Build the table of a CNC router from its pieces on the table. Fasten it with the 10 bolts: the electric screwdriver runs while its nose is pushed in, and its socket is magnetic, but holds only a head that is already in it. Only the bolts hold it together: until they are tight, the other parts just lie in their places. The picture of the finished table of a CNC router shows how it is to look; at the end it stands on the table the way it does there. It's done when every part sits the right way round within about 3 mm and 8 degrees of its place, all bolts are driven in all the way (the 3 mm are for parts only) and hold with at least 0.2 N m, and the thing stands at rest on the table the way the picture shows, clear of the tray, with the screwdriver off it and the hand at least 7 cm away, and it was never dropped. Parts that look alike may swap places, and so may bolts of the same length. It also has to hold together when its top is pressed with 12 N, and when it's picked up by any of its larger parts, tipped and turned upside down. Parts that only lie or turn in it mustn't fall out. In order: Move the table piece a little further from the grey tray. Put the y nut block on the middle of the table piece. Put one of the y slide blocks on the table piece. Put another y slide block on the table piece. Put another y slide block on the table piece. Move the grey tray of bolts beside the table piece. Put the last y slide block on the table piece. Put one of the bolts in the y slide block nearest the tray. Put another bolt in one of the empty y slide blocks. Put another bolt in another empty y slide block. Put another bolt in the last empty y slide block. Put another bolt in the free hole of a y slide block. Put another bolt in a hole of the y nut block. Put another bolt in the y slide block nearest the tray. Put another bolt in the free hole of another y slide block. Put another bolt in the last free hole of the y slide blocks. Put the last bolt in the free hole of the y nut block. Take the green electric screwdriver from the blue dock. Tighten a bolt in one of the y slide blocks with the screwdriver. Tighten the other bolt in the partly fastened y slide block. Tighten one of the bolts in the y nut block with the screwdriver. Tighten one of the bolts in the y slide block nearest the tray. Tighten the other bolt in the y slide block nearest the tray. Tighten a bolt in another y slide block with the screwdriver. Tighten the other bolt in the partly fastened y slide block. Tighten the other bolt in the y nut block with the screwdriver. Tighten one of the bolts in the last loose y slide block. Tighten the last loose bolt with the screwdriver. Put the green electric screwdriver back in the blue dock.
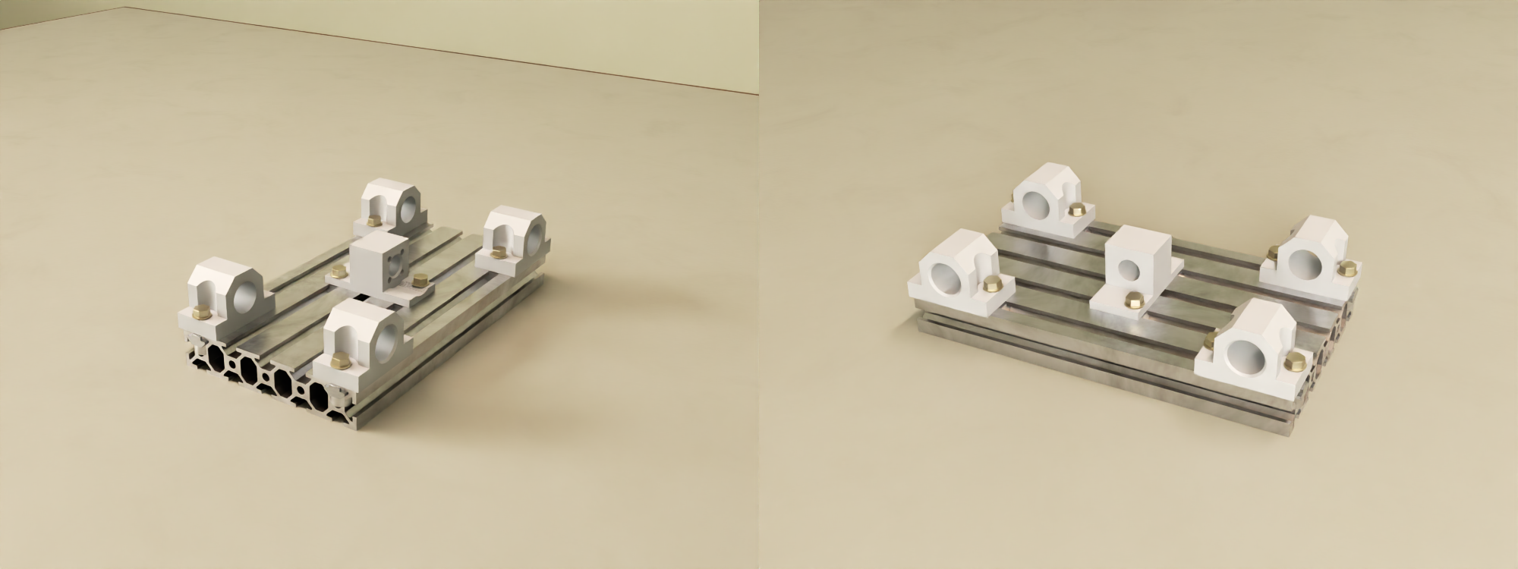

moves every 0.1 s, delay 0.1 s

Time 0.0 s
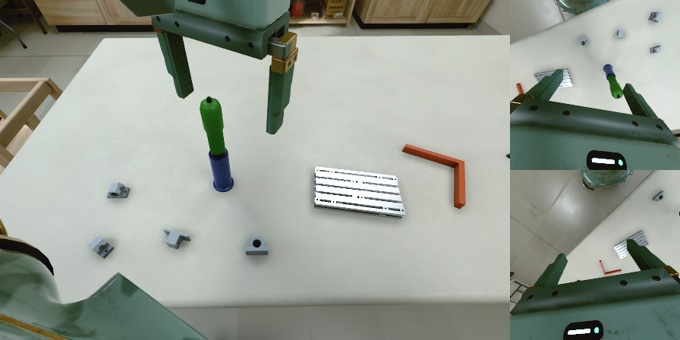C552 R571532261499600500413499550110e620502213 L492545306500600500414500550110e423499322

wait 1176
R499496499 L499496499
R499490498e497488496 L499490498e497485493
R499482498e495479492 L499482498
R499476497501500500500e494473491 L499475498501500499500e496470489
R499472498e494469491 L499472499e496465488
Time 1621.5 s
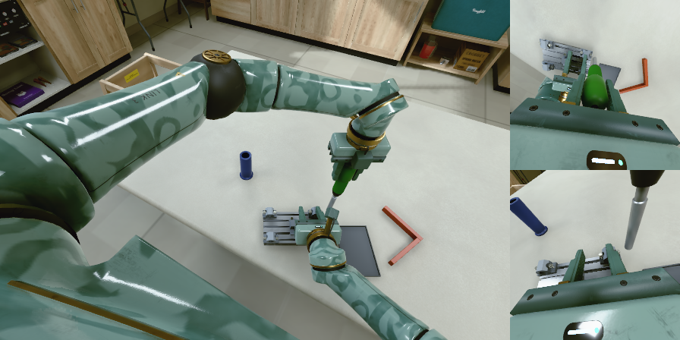C552 R540667342501546589600499500039e570605238 L555626342500600500600500500035e485554330

hold
hold
hold
hold
hold
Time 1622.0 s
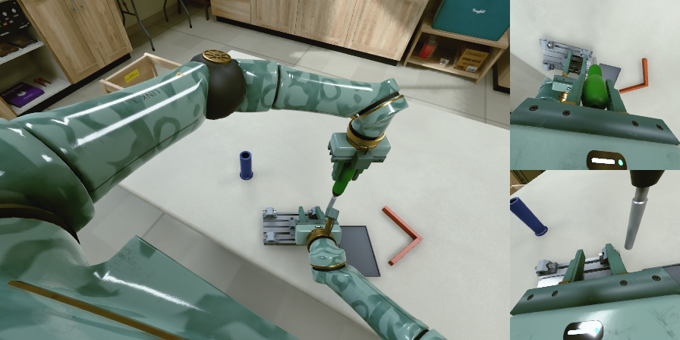C552 R540667342501546589600499500039e570605238 L555626342500600500600500500035e485554330

hold
hold
hold
hold
hold
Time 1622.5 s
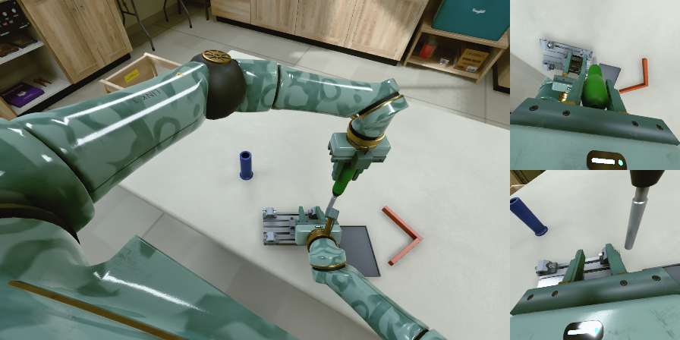C552 R540667342501546589600499500039e570605238 L555626342500600500600500500035e485554330

hold
hold
hold
hold
hold
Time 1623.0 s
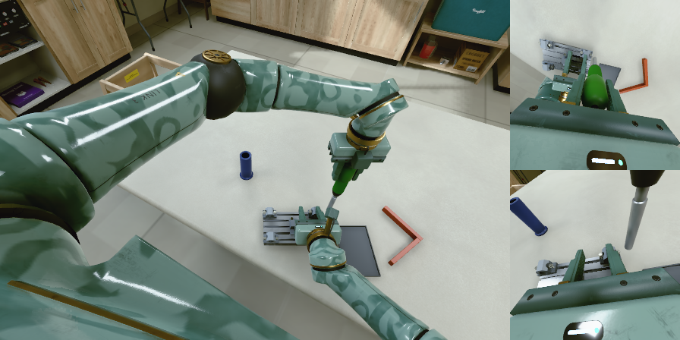C552 R540667342501546589600499500039e570605238 L555626342500600500600500500035e485554330

hold
hold
hold
hold
hold
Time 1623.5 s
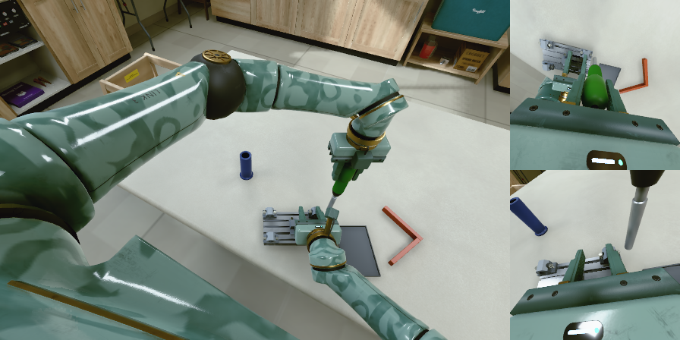C552 R540667342501546589600499500039e570605238 L555626342500600500600500500035e485554330

hold
hold
hold
hold
hold
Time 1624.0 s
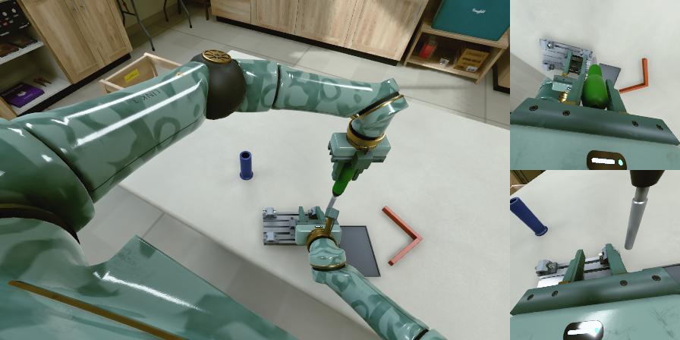C552 R540667342501546589600499500039e570605238 L555626342500600500600500500035e485554330

hold
hold
hold
hold
hold
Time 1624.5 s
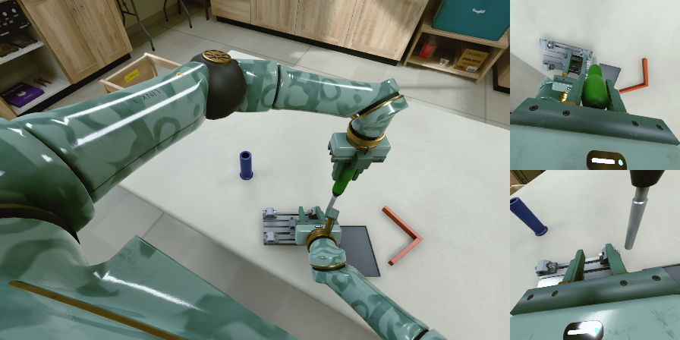C552 R540667342501546589600499500039e570605238 L555626342500600500600500500035e485554330

hold
hold
hold
hold
hold
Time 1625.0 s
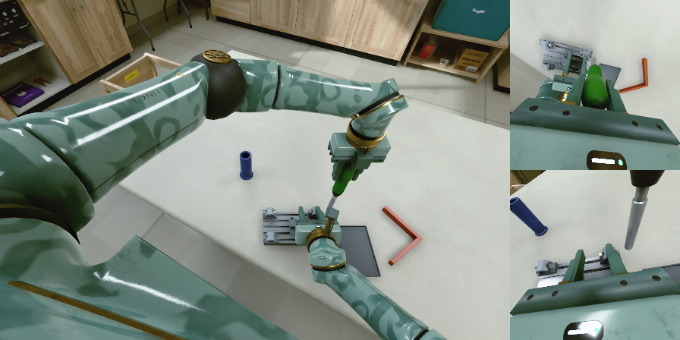C552 R540667342501546589600499500039e570605238 L555626342500600500600500500035e485554330

hold
hold
hold
hold
hold
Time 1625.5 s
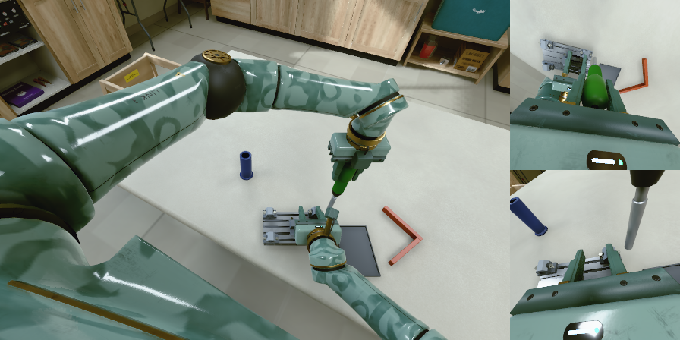C552 R540667342501546589600499500039e570605238 L555626342500600500600500500035e485554330

hold
hold
hold
hold
hold
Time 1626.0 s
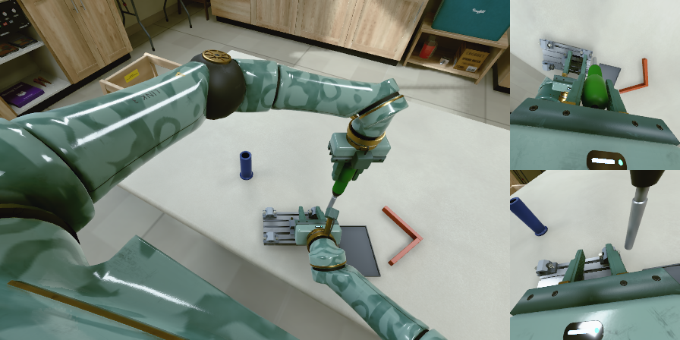C552 R540667342501546589600499500039e570605238 L555626342500600500600500500035e485554330

hold
hold
hold
hold
hold
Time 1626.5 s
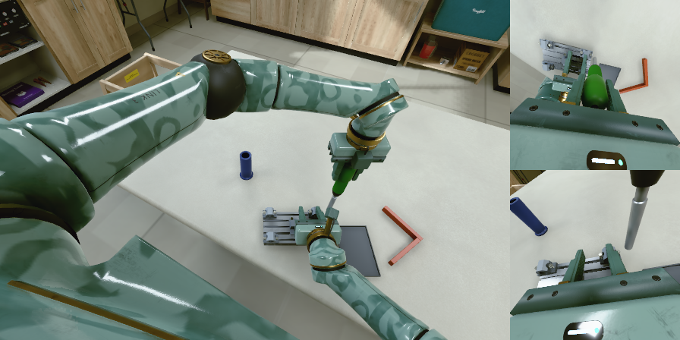C552 R540667342501546589600499500039e570605238 L555626342500600500600500500035e485554330

hold
hold
hold
hold
hold
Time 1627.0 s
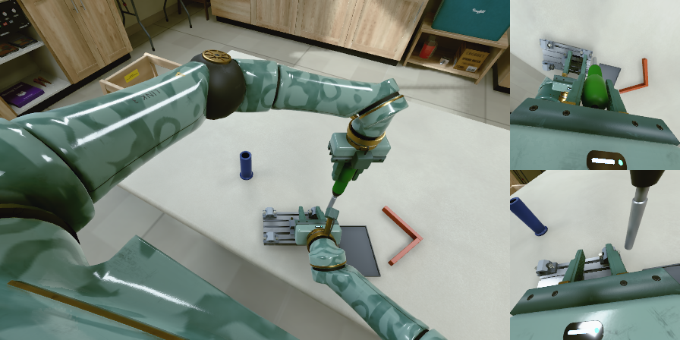C552 R540667342501546589600499500039e570605238 L555626342500600500600500500035e485554330

hold
hold
hold
hold
hold
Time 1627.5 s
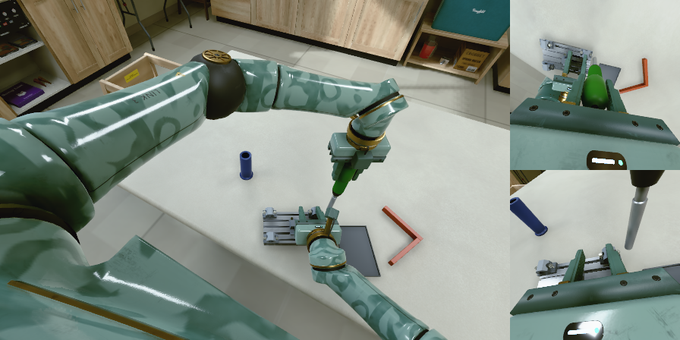C552 R540667342501546589600499500039e570605238 L555626342500600500600500500035e485554330

hold
hold
hold
hold
hold
hold
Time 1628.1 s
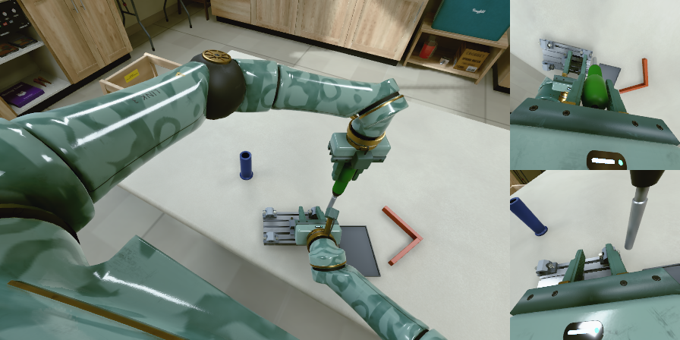C552 R540667342501546589600499500039e570605238 L555626342500600500600500500035e485554330

hold
hold
hold
hold
hold
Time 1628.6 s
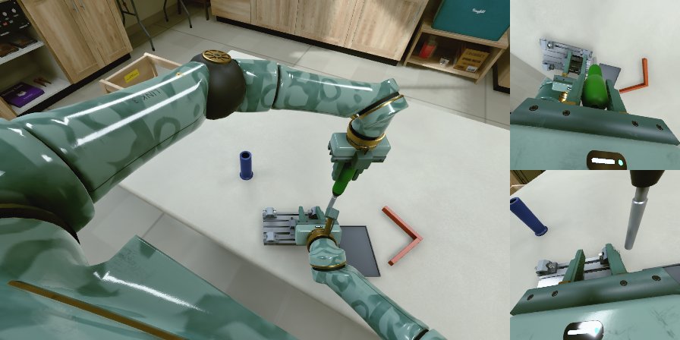C552 R540667342501546589600499500039e570605238 L555626342500600500600500500035e485554330

hold
hold
hold
hold
hold
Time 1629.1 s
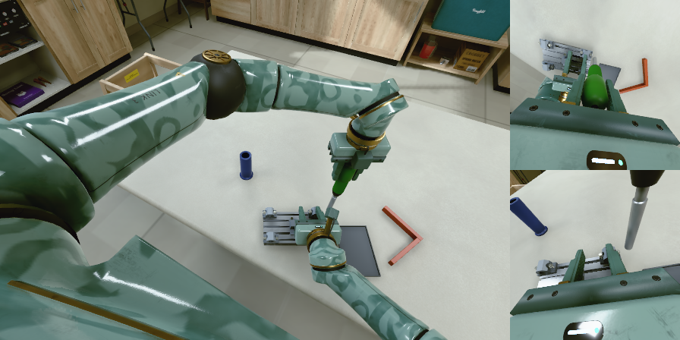C552 R540667342501546589600499500039e570605238 L555626342500600500600500500035e485554330

hold
hold
hold
hold
hold
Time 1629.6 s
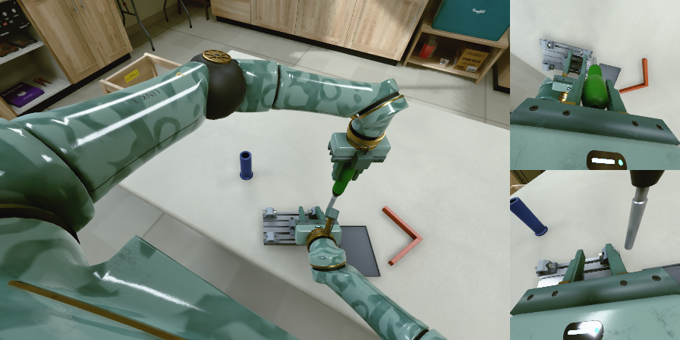C552 R540667342501546589600499500039e570605238 L555626342500600500600500500035e485554330

hold
hold
hold
hold
hold
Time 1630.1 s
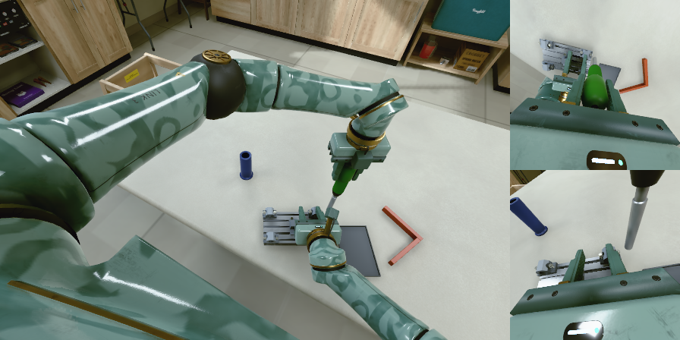C552 R540667342501546589600499500039e570605238 L555626342500600500600500500035e485554330

hold
hold
hold
hold
hold
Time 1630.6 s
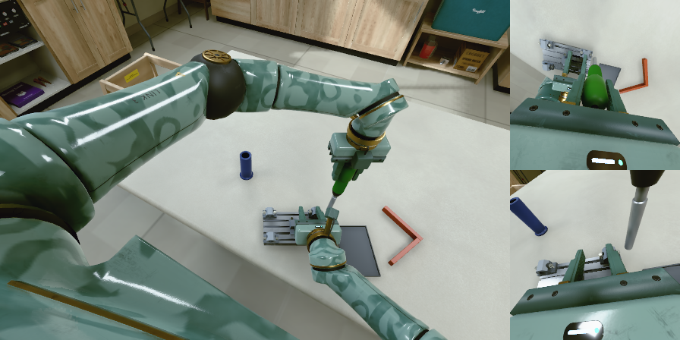C552 R540667342501546589600499500039e570605238 L555626342500600500600500500035e485554330

hold
hold
hold
hold
hold
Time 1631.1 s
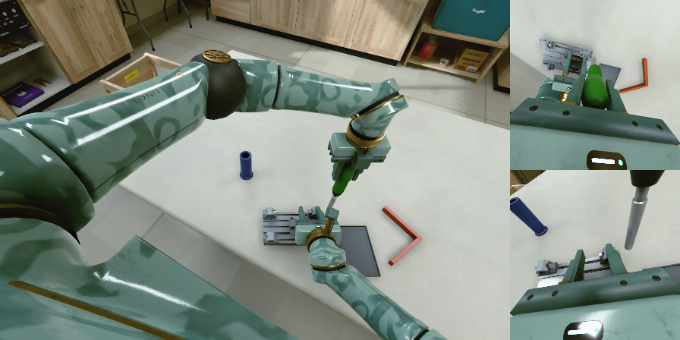C552 R540667342501546589600499500039e570605238 L555626342500600500600500500035e485554330

hold
hold
hold
hold
hold
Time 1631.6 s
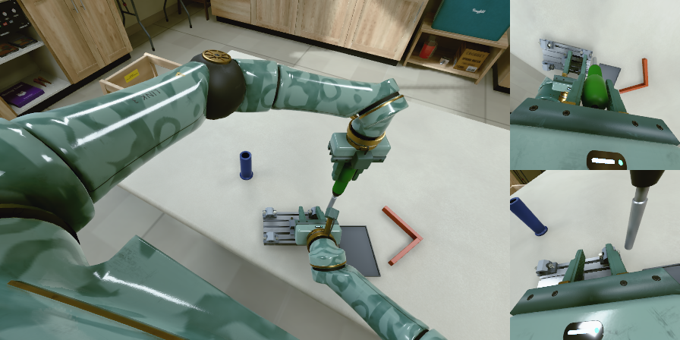C552 R540667342501546589600499500039e570605238 L555626342500600500600500500035e485554330

hold
hold
hold
hold
hold
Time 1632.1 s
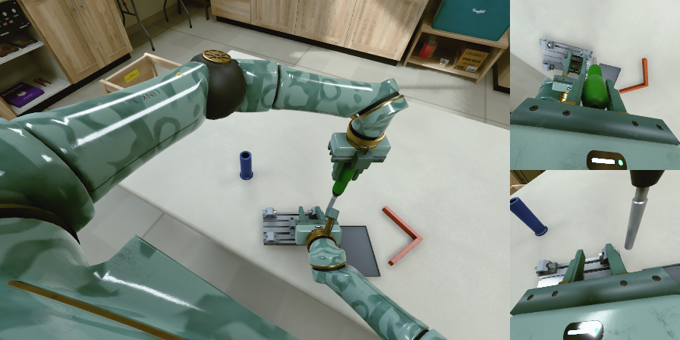C552 R540667342501546589600499500039e570605238 L555626342500600500600500500035e485554330

hold
hold
hold
hold
hold
hold
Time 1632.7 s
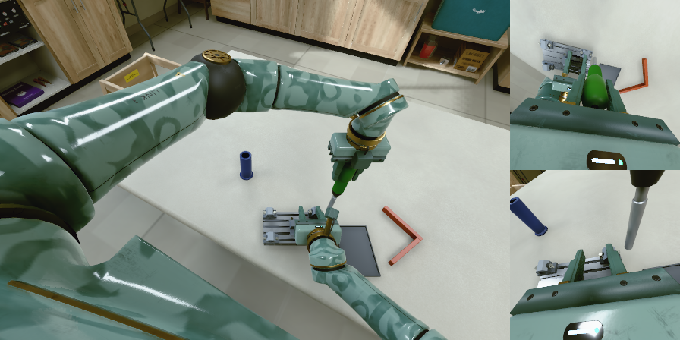C552 R540667342501546589600499500039e570605238 L555626342500600500600500500035e485554330

hold
hold
hold
hold
hold
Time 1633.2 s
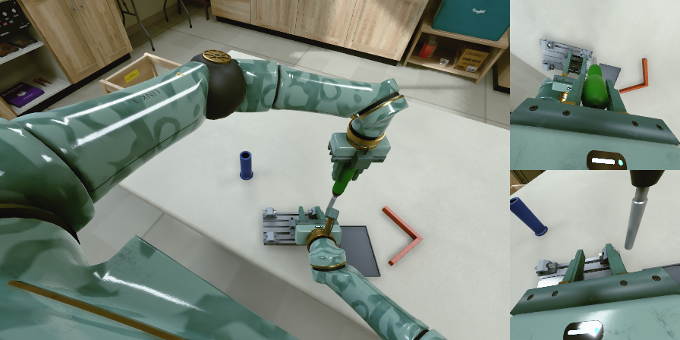C552 R540667342501546589600499500039e570605238 L555626342500600500600500500035e485554330

hold
hold
hold
hold
hold
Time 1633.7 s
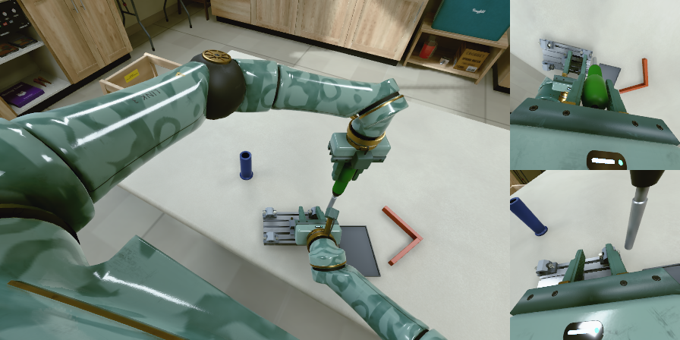C552 R540667342501546589600499500039e570605238 L555626342500600500600500500035e485554330

hold
hold
hold
hold
hold
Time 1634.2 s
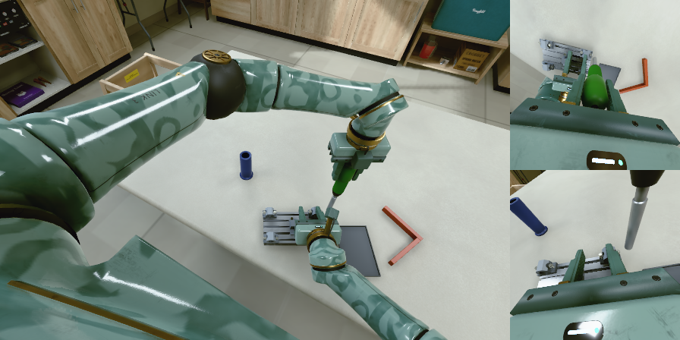C552 R540667342501546589600499500039e570605238 L555626342500600500600500500035e485554330

hold
hold
hold
hold
hold
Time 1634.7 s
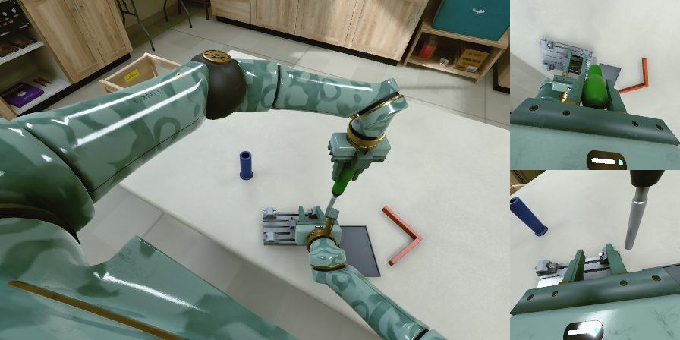C552 R540667342501546589600499500039e570605238 L555626342500600500600500500035e485554330

hold
hold
hold
hold
hold
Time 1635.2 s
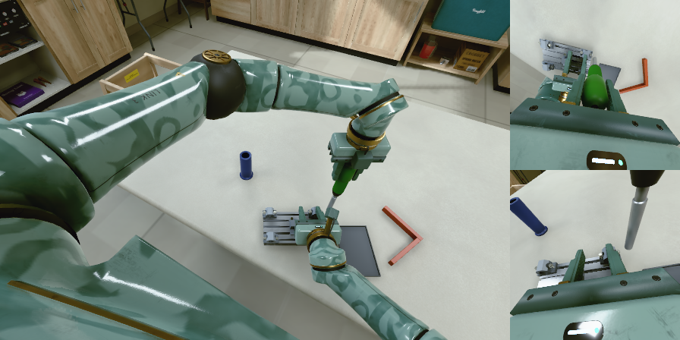C552 R540667342501546589600499500039e570605238 L555626342500600500600500500035e485554330

hold
hold
hold
hold
hold
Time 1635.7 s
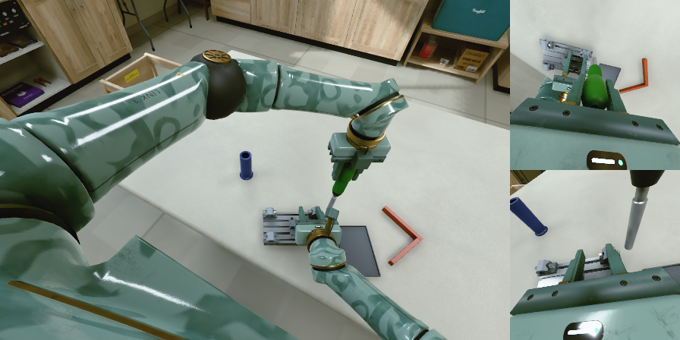C552 R540667342501546589600499500039e570605238 L555626342500600500600500500035e485554330

hold
hold
hold
hold
hold
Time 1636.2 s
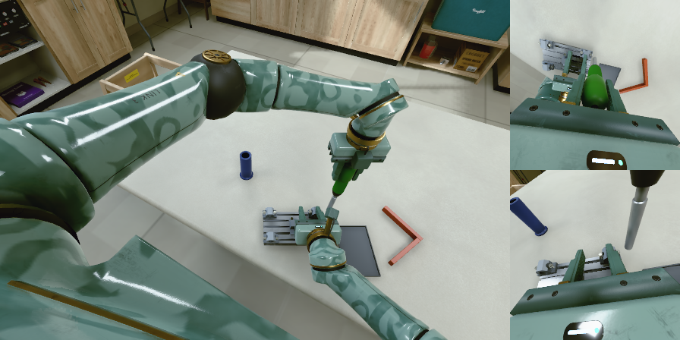C552 R540667342501546589600499500039e570605238 L555626342500600500600500500035e485554330

hold
hold
hold
hold
hold
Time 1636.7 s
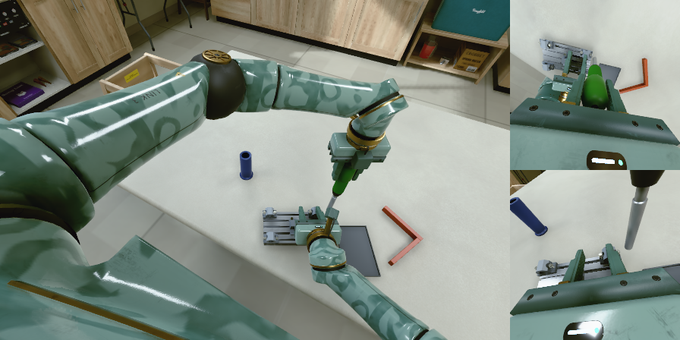C552 R540667342501546589600499500039e570605238 L555626342500600500600500500035e485554330

hold
hold
hold
hold
hold
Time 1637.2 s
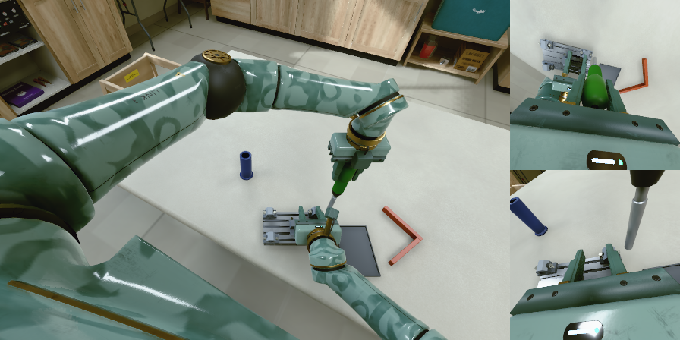C552 R540667342501546589600499500039e570605238 L555626342500600500600500500035e485554330

hold
hold
hold
hold
hold
